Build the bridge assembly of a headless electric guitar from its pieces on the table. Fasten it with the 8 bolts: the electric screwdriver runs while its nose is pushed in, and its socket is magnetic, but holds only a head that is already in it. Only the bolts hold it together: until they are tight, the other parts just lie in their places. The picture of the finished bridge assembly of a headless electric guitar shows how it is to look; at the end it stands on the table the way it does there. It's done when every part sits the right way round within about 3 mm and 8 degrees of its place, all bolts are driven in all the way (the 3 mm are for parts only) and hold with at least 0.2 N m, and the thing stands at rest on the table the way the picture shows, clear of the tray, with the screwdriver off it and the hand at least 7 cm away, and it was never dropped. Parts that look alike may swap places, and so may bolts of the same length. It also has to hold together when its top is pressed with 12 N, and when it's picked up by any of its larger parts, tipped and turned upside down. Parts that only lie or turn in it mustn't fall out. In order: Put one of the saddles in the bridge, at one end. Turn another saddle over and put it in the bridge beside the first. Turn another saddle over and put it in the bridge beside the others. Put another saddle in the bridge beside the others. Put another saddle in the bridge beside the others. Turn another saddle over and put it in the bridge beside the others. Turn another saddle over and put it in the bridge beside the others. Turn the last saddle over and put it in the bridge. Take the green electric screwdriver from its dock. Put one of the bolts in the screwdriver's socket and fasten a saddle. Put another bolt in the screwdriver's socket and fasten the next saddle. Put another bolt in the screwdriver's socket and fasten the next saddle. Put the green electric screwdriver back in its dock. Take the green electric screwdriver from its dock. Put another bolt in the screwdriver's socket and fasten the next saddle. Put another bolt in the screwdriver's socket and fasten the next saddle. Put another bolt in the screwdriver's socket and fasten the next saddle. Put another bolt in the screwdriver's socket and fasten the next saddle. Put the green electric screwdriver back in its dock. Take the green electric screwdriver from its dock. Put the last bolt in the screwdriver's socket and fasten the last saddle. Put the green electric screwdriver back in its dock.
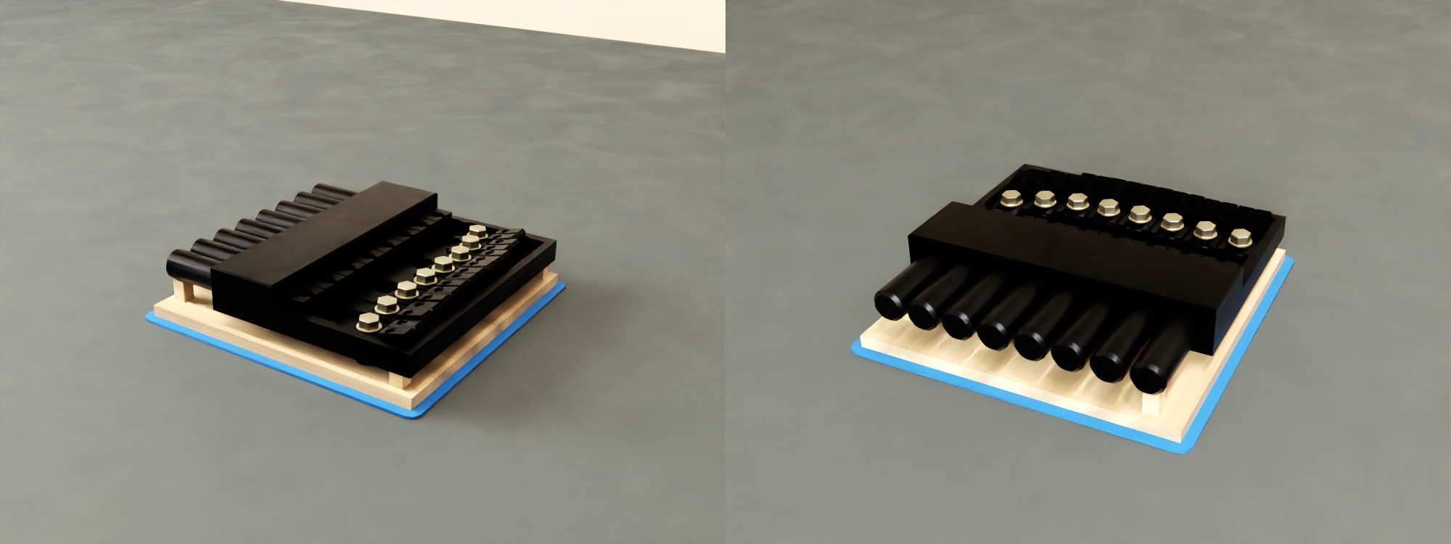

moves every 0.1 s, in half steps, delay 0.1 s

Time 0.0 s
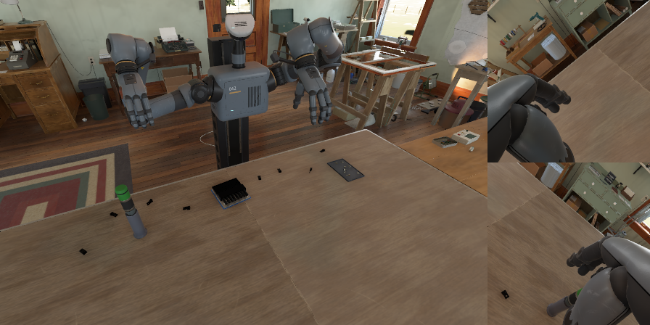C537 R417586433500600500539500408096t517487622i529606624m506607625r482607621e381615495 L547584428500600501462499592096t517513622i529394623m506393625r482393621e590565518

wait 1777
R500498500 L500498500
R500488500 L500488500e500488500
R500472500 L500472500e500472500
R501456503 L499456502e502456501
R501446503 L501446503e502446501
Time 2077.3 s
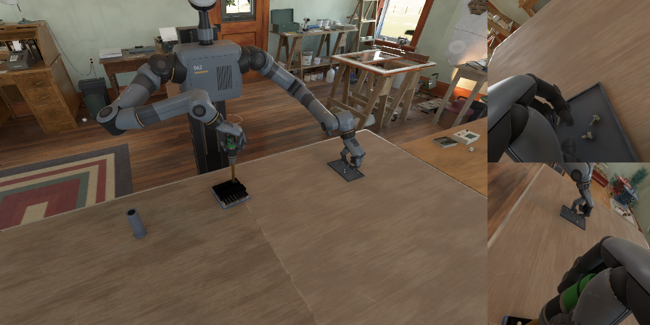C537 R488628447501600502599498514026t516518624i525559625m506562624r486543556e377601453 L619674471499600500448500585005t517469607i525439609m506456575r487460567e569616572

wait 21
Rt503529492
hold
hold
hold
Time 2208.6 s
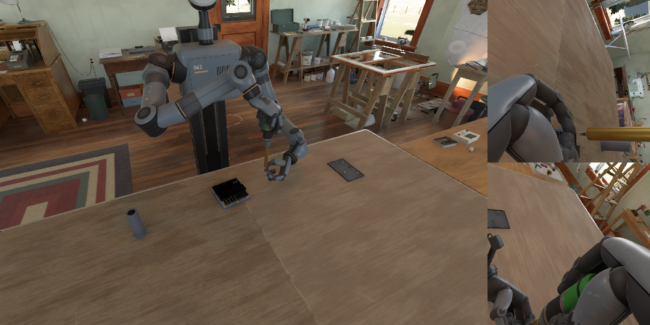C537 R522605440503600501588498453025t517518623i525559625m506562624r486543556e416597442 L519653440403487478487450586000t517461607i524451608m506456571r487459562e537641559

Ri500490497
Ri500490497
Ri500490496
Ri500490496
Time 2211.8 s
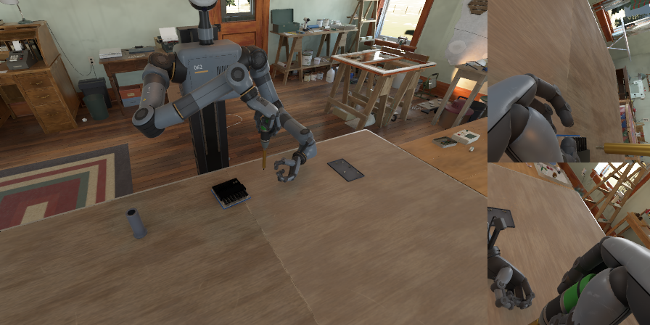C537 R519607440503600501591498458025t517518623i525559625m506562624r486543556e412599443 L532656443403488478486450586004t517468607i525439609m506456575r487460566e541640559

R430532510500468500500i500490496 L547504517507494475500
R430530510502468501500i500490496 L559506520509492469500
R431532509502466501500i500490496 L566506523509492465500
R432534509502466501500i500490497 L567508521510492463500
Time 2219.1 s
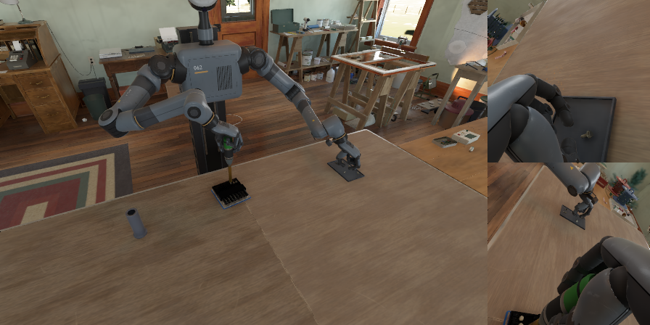C537 R485628446502600503599497514025t517518623i525559625m506562624r486543556e375606456 L615674467499600500410499543005t517469607i525439609m506456575r487460567e567620565

Ri500490497
Ri500490496
Ri500490496
Ri500490496
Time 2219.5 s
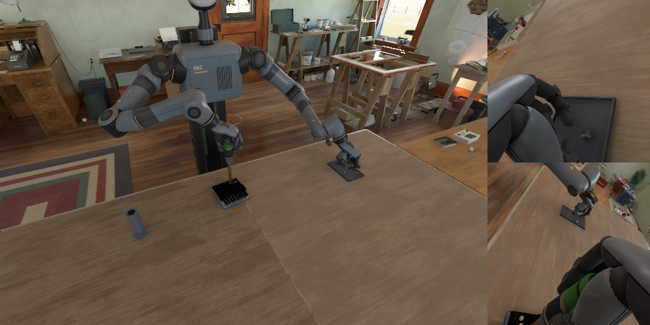C537 R485628446502600503599497514025t517518623i525559625m506562624r486543556e375606456 L615674467499600500410499543005t517469607i525439609m506456575r487460567e567620565

hold
Ri500490497
Ri500490497
Ri500490497
Ri500490496
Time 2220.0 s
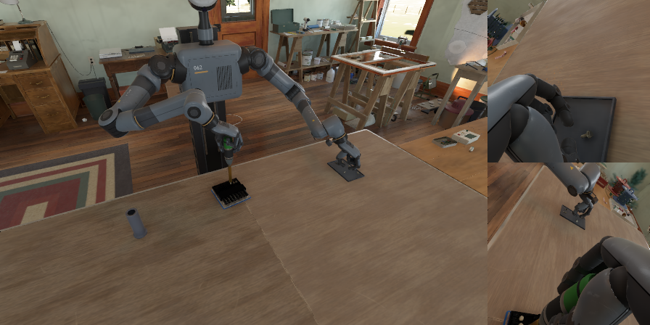C537 R485628446502600503599497514025t517518623i525559625m506562624r486543556e375606456 L615674467499600500410499543005t517469607i525439609m506456575r487460567e567620565

Ri500490496
Ri500490496
hold
Ri500490497
Ri500490497
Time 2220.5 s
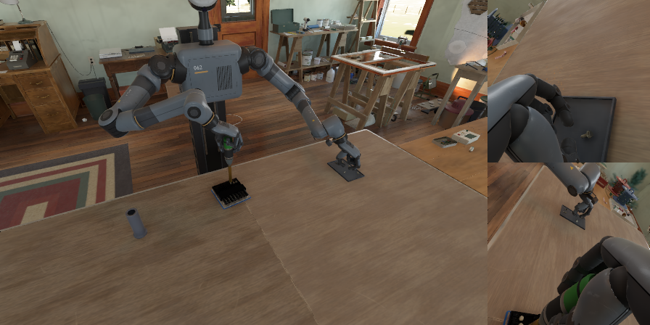C537 R485628446502600503599497514025t517518623i525559625m506562624r486543556e375606456 L615674467499600500410499543005t517469607i525439609m506456575r487460567e567620565

Ri500490497
Ri500490496
Ri500490496
Ri500490496
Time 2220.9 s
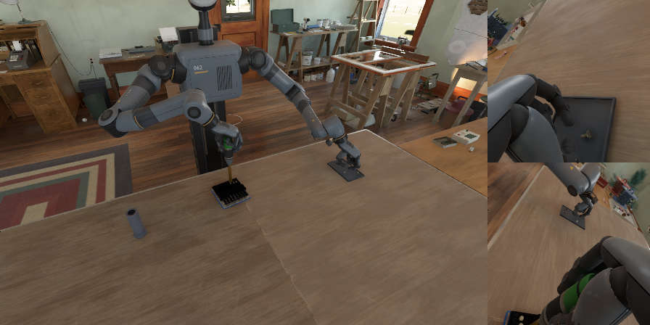C537 R485628446502600503599497514025t517518623i525558625m506562624r486543556e375606456 L615674467499600500410499543005t517469607i525439609m506456575r487460567e567620565

hold
Ri500490497
Ri500490497
Ri500490497
Ri500490496
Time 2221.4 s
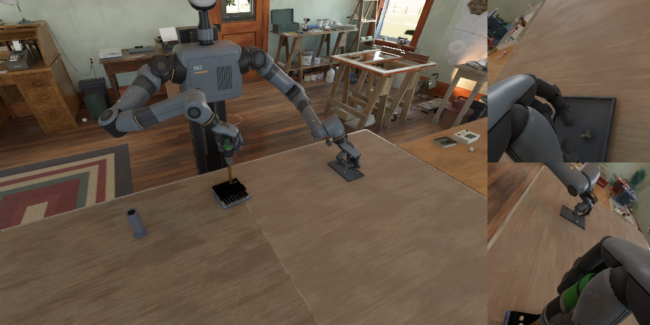C537 R485628446502600503599497514025t517518623i525559625m506562624r486543556e375606456 L615674467499600500410499543005t517469607i525439609m506456575r487460567e567620565

Ri500490496
Ri500490496
hold
Ri500490497
Ri500490497
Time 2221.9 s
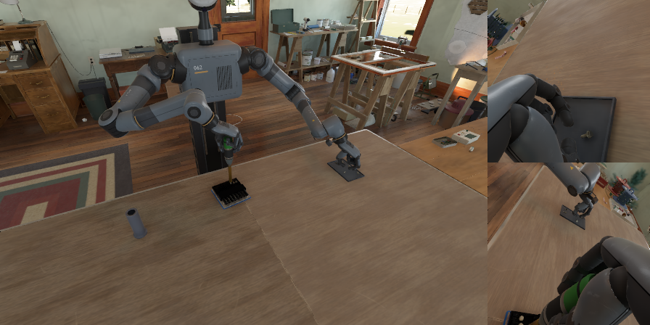C537 R485628446502600503599497514025t517518623i525559625m506562624r486543556e375606456 L615674467499600500410499543005t517469607i525439609m506456575r487460567e567620565

Ri500490497
Ri500490496
Ri500490496
Ri500490496
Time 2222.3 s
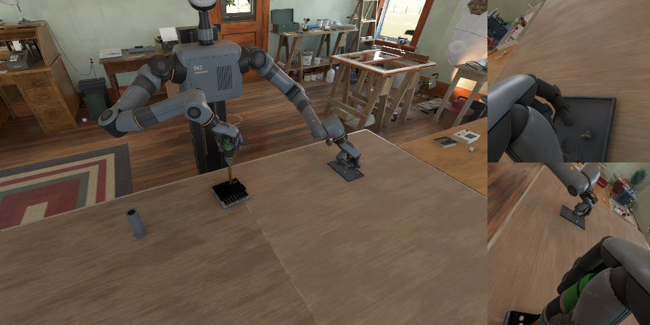C537 R485628446502600503599497514025t517518623i525559625m506562624r486543556e375606456 L615674467499600500410499543005t517469607i525439609m506456575r487460567e567620565

hold
Ri500490497
Ri500490497
hold
Ri500490496
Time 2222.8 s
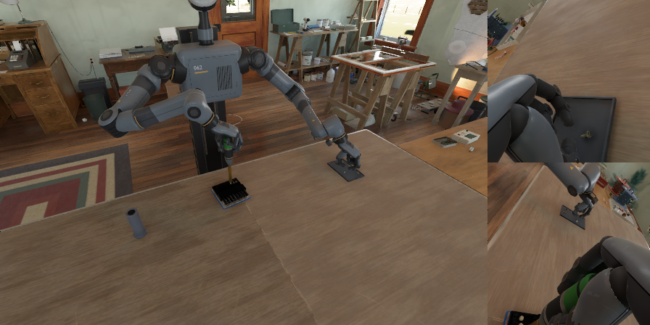C537 R485628446502600503599497514025t517518623i525559625m506562624r486543556e375606456 L615674467499600500410499543005t517469607i525439609m506456575r487460567e567620565

Ri500490496
Ri500490496
hold
Ri500490497
Ri500490497
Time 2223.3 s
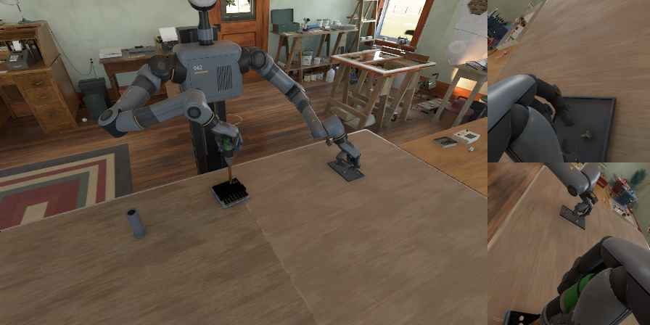C537 R485628446502600503599497514025t517518623i525559625m506562624r486543556e375606456 L615674467499600500410499543005t517469607i525439609m506456575r487460567e567620565

Ri500490497
Ri500490496
Ri500490496
Ri500490496
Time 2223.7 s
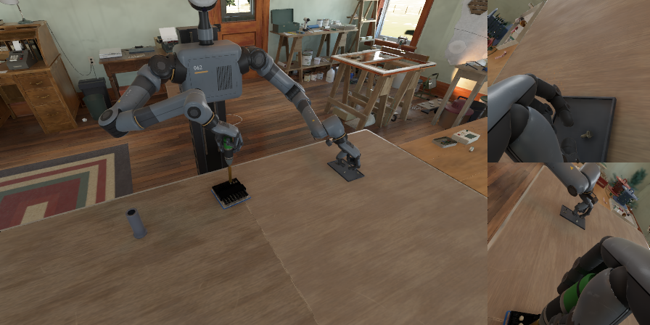C537 R485628446502600503599497514025t517518623i525558625m506562624r486543556e375606456 L615674467499600500410499543005t517469607i525439609m506456575r487460567e567620565

hold
Ri500490497
Ri500490497
Ri500490497
Ri500490496
Ri500490496
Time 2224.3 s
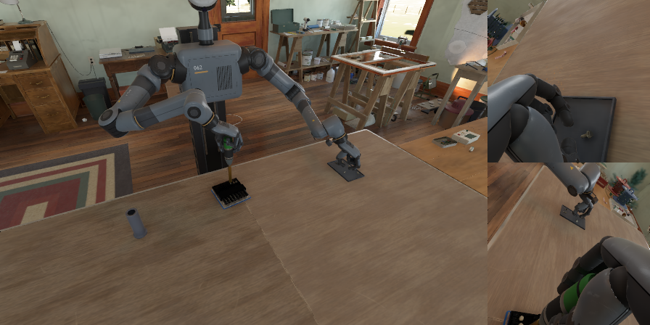C537 R485628446502600503599497514025t517518623i525559625m506562624r486543556e375606456 L615674467499600500410499543005t517469607i525439609m506456575r487460567e567620565

Ri500490496
hold
Ri500490497
Ri500490497
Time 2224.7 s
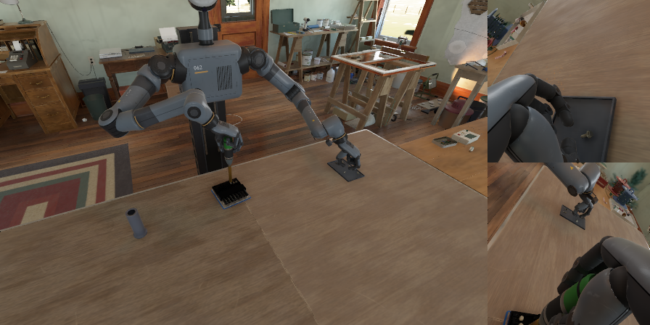C537 R485628446502600503599497514025t517518623i525559625m506562624r486543556e375606456 L615674467499600500410499543005t517469607i525439609m506456575r487460567e567620565

hold
Ri500490496
Ri500490496
Ri500490496
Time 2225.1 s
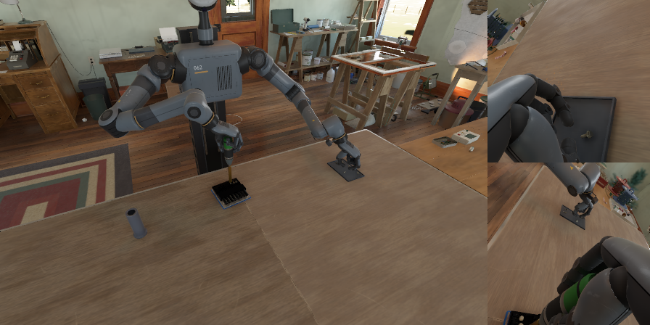C537 R485628446502600503599497514025t517518623i525558625m506562624r486543556e375606456 L615674467499600500410499543005t517469607i525439609m506456575r487460567e567620565

hold
Ri500490497
Ri500490497
Ri500490497
Ri500490496
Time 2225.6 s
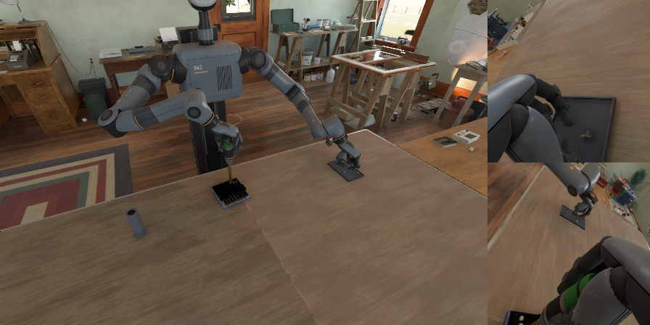C537 R485628446502600503599497514025t517518623i525559625m506562624r486543556e375606456 L615674467499600500410499543005t517469607i525439609m506456575r487460567e567620565

Ri500490496
Ri500490496
hold
Ri500490497
Ri500490497
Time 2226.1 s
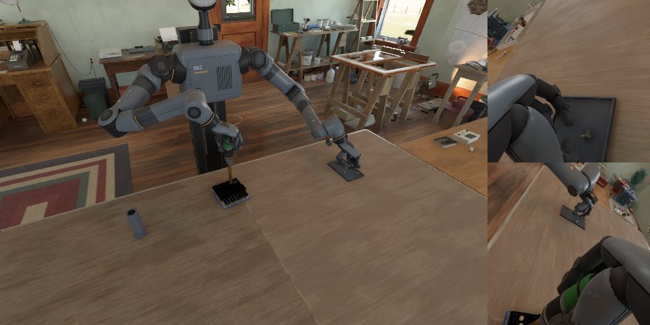C537 R485628446502600503599497514025t517518623i525558625m506562624r486543556e375606456 L615674467499600500410499543005t517469607i525439609m506456575r487460567e567620565

hold
Ri500490496
Ri500490496
Ri500490496
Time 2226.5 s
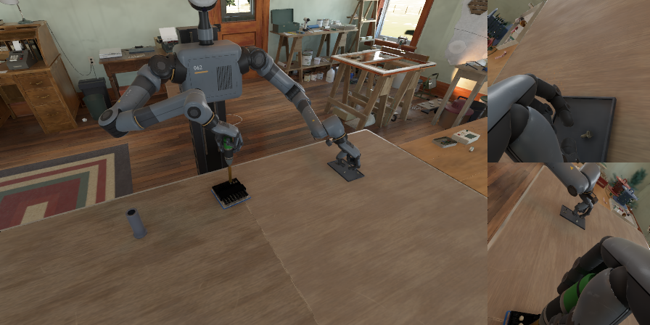C537 R485628446502600503599497514025t517518623i525558625m506562624r486543556e375606456 L615674467499600500410499543005t517469607i525439609m506456575r487460567e567620565

hold
Ri500490497
Ri500490497
Ri500490497
Ri500490496
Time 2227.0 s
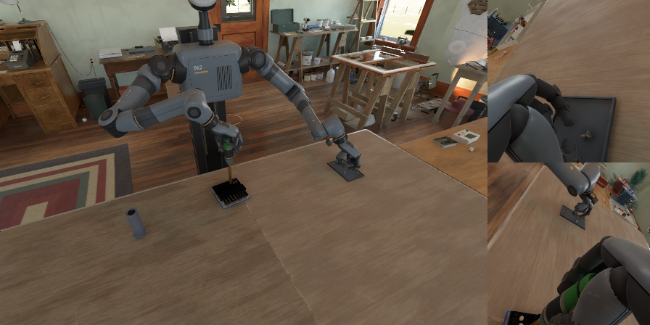C537 R485628446502600503599497514025t517518623i525559625m506562624r486543556e375606456 L615674467499600500410499543005t517469607i525439609m506456575r487460567e567620565

Ri500490496
Ri500490496
hold
Ri500490497
Ri500490497
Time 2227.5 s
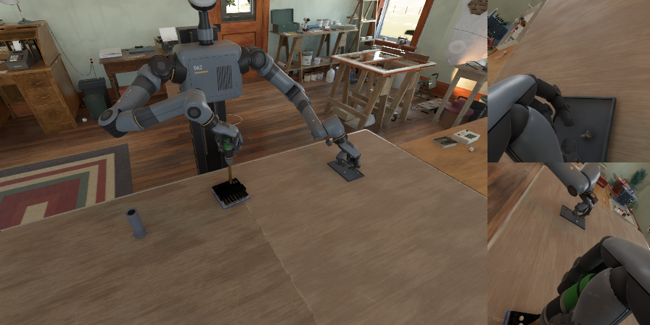C537 R485628446502600503599497514025t517518623i525558625m506562624r486543556e375606456 L615674467499600500410499543005t517469607i525439609m506456575r487460567e567620565

hold
Ri500490496
Ri500490496
Ri500490496
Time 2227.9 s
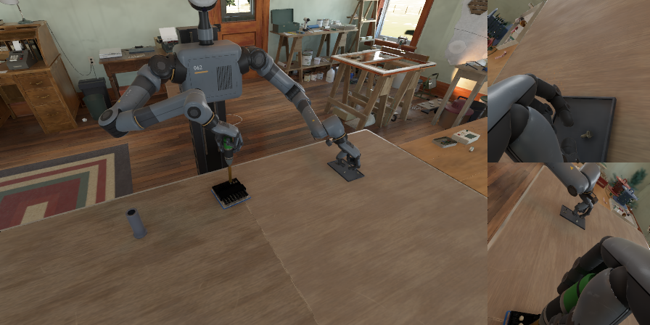C537 R485628446502600503599497514025t517518623i525558625m506562624r486543556e375606456 L615674467499600500410499543005t517469607i525439609m506456575r487460567e567620565

hold
Ri500490497
Ri500490497
hold
Ri500490496
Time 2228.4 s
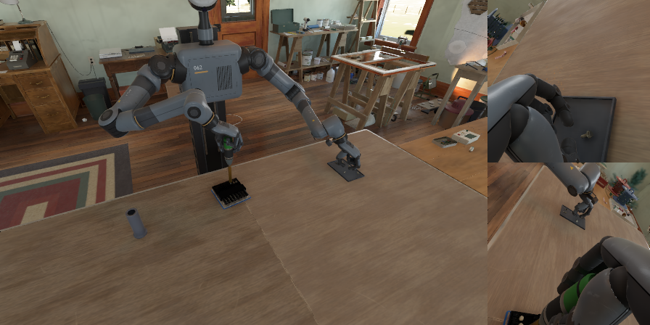C537 R485628446502600503599497514025t517518623i525559625m506562624r486543556e375606456 L615674467499600500410499543005t517469607i525439609m506456575r487460567e567620565

Ri500490496
Ri500490496
hold
Ri500490497
Ri500490497
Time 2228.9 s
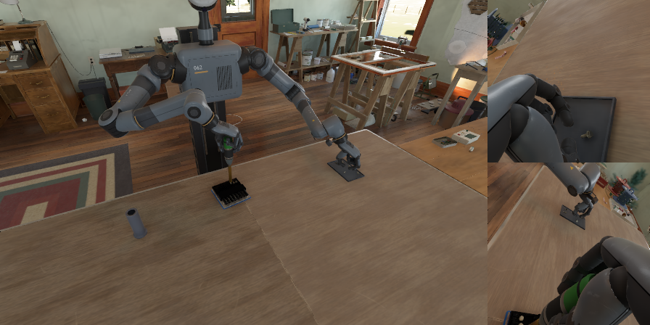C537 R485628446502600503599497514025t517518623i525558625m506562624r486543556e375606456 L615674467499600500410499543005t517469607i525439609m506456575r487460567e567620565

hold
Ri500490496
Ri500490496
Ri500490496
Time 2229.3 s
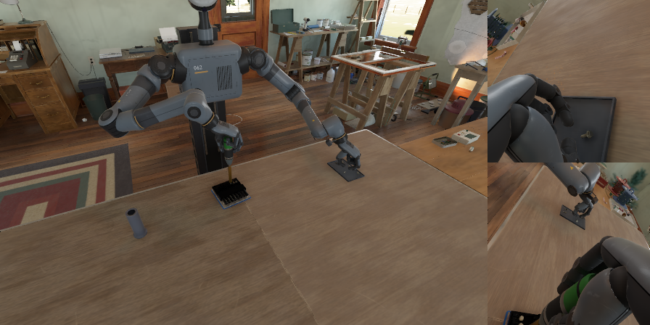C537 R485628446502600503599497514025t517518623i525558625m506562624r486543556e375606456 L615674467499600500410499543005t517469607i525439609m506456575r487460567e567620565

hold
Ri500490497
Ri500490497
hold
Ri500490496
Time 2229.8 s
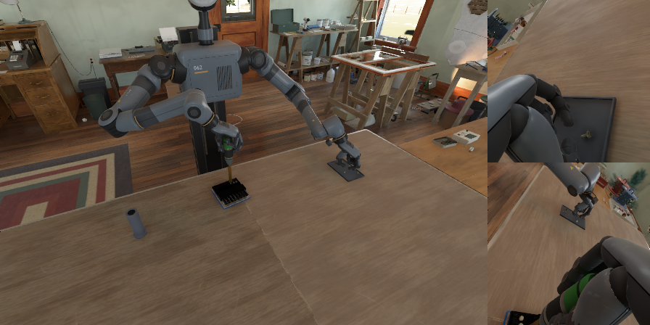C537 R485628446502600503599497514025t517518623i525559625m506562624r486543556e375606456 L615674467499600500410499543005t517469607i525439609m506456575r487460567e567620565

Ri500490496
Ri500490496
hold
Ri500490497
Ri500490497
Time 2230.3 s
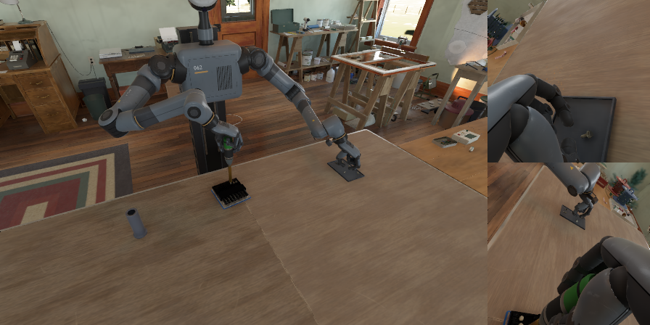C537 R485628446502600503599497514025t517518623i525558625m506562624r486543556e375606456 L615674467499600500410499543005t517469607i525439609m506456575r487460567e567620565

hold
Ri500490496
Ri500490496
Ri500490496
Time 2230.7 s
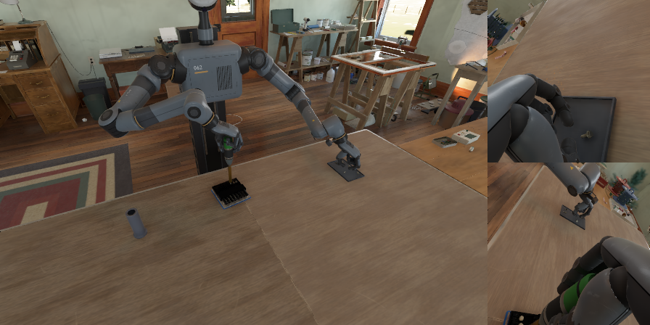C537 R485628446502600503599497514025t517518623i525558625m506562624r486543556e375606456 L615674467499600500410499543005t517469607i525439609m506456575r487460567e567620565

hold
Ri500490497
Ri500490497
hold
Ri500490496
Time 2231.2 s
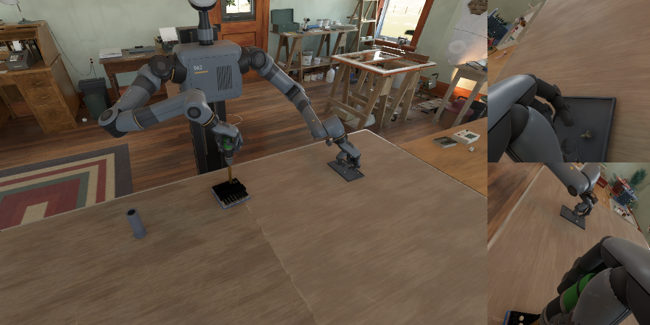C537 R485628446502600503599497514025t517518623i525559625m506562624r486543556e375606456 L615674467499600500410499543005t517469607i525439609m506456575r487460567e567620565

Ri500490496
Ri500490496
hold
Ri500490497
Ri500490497
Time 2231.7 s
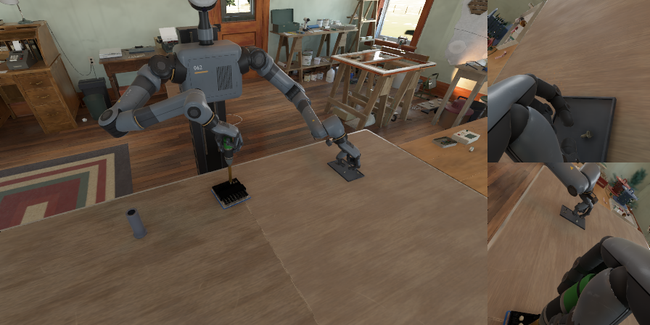C537 R485628446502600503599497514025t517518623i525558625m506562624r486543556e375606456 L615674467499600500410499543005t517469607i525439609m506456575r487460567e567620565

hold
Ri500490496
Ri500490496
Ri500490496
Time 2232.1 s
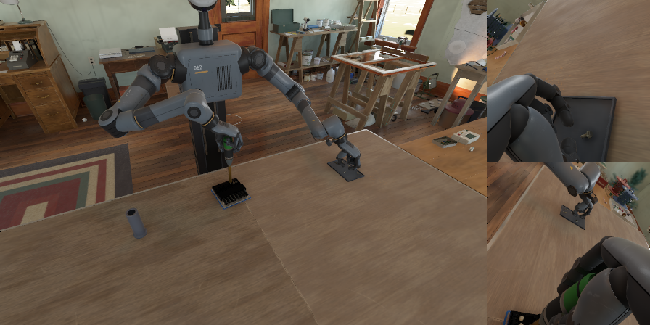C537 R485628446502600503599497514025t517518623i525558625m506562624r486543556e375606456 L615674467499600500410499543005t517469607i525439609m506456575r487460567e567620565

hold
Ri500490497
Ri500490497
hold
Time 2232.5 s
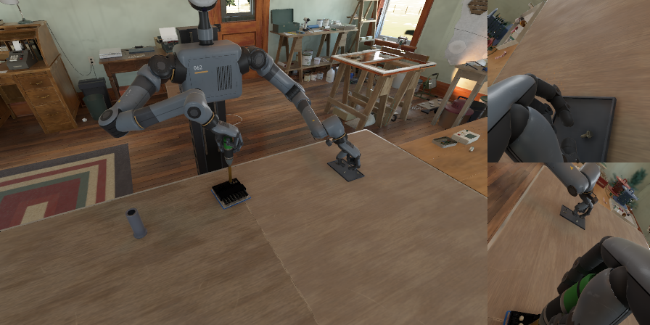C537 R485628446502600503599497514025t517518623i525559625m506562624r486543556e375606456 L615674467499600500410499543005t517469607i525439609m506456575r487460567e567620565

Ri500490496
Ri500490496
Ri500490496
hold
Ri500490497
Ri500490497
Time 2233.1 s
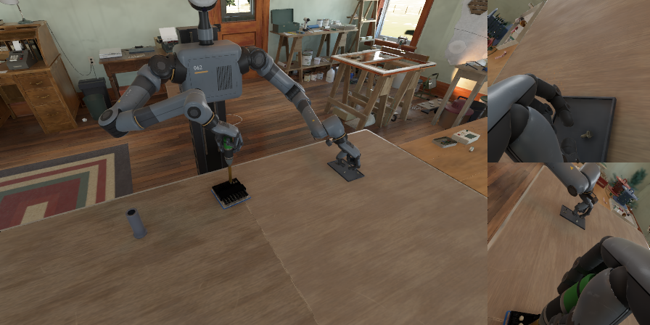C537 R485628446502600503599497514025t517518623i525558625m506562624r486543556e375606456 L615674467499600500410499543005t517469607i525439609m506456575r487460567e567620565

hold
Ri500490496
Ri500490496
Ri500490496
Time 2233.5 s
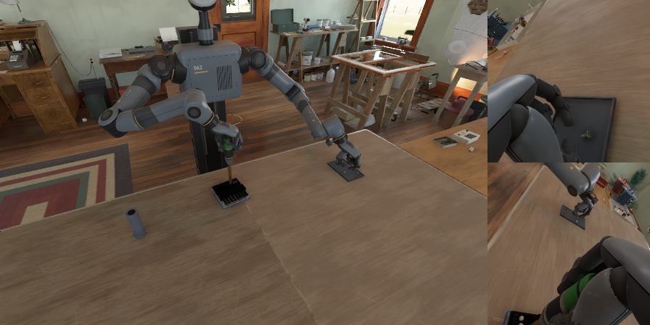C537 R485628446502600503599497514025t517518623i525558625m506562624r486543556e375606456 L615674467499600500410499543005t517469607i525439609m506456575r487460567e567620565

hold
Ri500490497
Ri500490497
hold
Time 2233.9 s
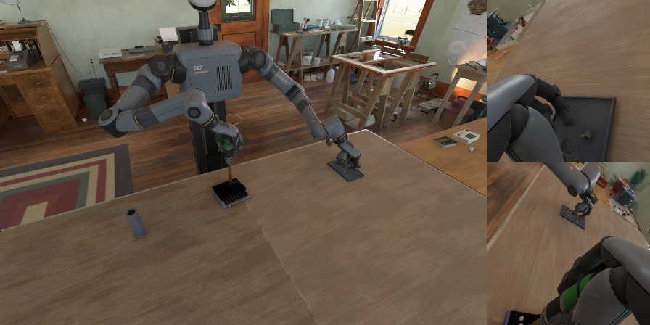C537 R485628446502600503599497514025t517518623i525559625m506562624r486543556e375606456 L615674467499600500410499543005t517469607i525439609m506456575r487460567e567620565

Ri500490496
Ri500490496
Ri500490496
hold
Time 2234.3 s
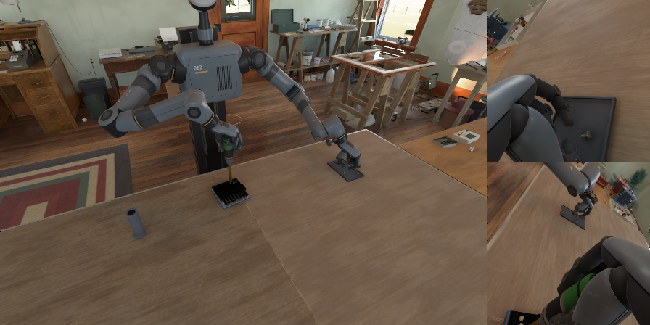C537 R485628446502600503599497514025t517518623i525558625m506562624r486543556e375606456 L615674467499600500410499543005t517469607i525439609m506456575r487460567e567620565

Ri500490497
Ri500490497
hold
Ri500490496
Ri500490496
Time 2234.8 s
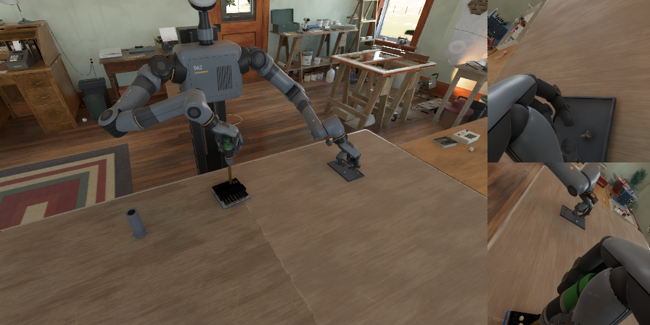C537 R485628446502600503599497514025t517518623i525559625m506562624r486543556e375606456 L615674467499600500410499543005t517469607i525439609m506456575r487460567e567620565

Ri500490496
hold
Ri500490497
Ri500490497
hold
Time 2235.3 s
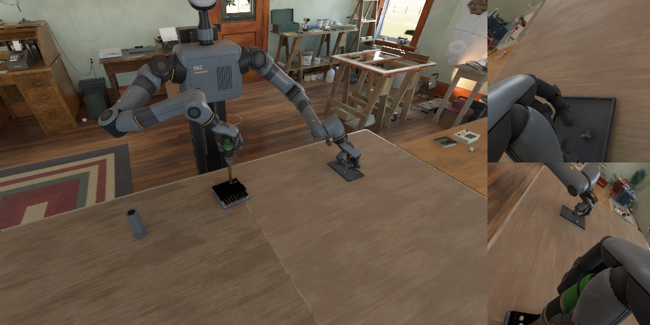C537 R485628446502600503599497514025t517518623i525559625m506562624r486543556e375606456 L615674467499600500410499543005t517469607i525439609m506456575r487460567e567620565

Ri500490496
Ri500490496
Ri500490496
hold
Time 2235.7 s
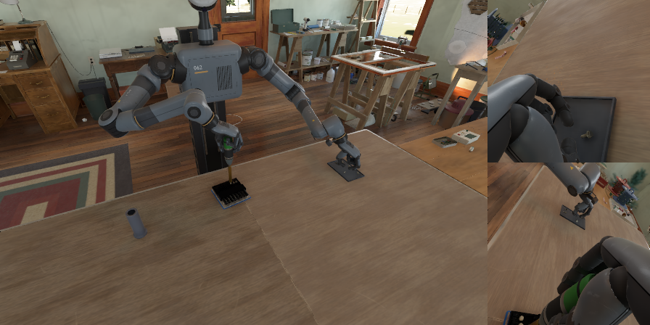C537 R485628446502600503599497514025t517518623i525558625m506562624r486543556e375606456 L615674467499600500410499543005t517469607i525439609m506456575r487460567e567620565

Ri500490497
Ri500490497
hold
Ri500490496
Ri500490496
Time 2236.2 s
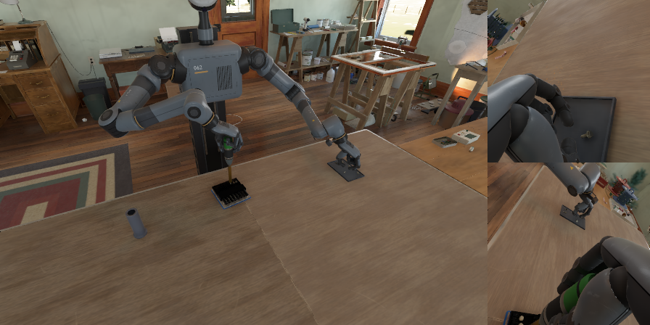C537 R485628446502600503599497514025t517518623i525559625m506562624r486543556e375606456 L615674467499600500410499543005t517469607i525439609m506456575r487460567e567620565

Rt503529492i500490496
hold
Ri500490497
Ri500490497
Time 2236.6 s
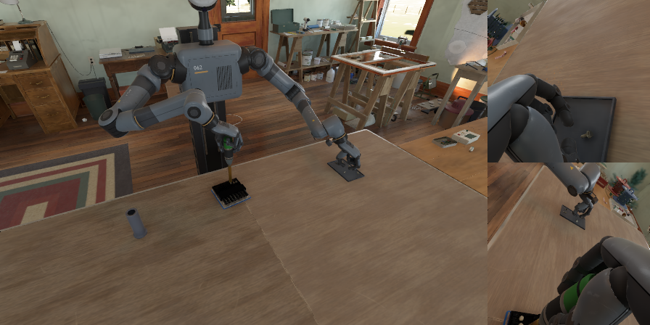C537 R485628446502600503599497514025t517518623i525559625m506562624r486543556e375606456 L615674467499600500410499543005t517469607i525439609m506456575r487460567e567620565

hold
Rt502529492i500490496
Ri500490496
Ri500490496
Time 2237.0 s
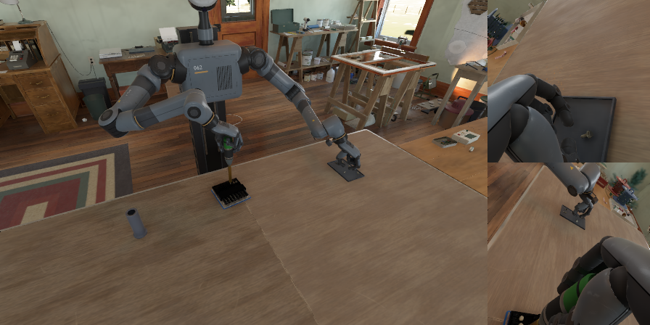C537 R485628446502600503599497514025t517518623i525559625m506562624r486543556e375606456 L615674467499600500410499543005t517469607i525439609m506456575r487460567e567620565

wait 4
Rt501529493
hold
hold
Rt502529492
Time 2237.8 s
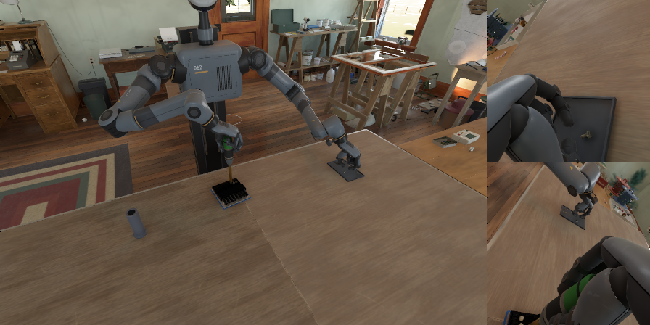C537 R485628446502600503599497514025t517518624i525558625m506562624r486543556e375606456 L615674467499600500410499543005t517469607i525439609m506456575r487460567e567620565

Ri500490497
Ri500490497
hold
Ri500490496
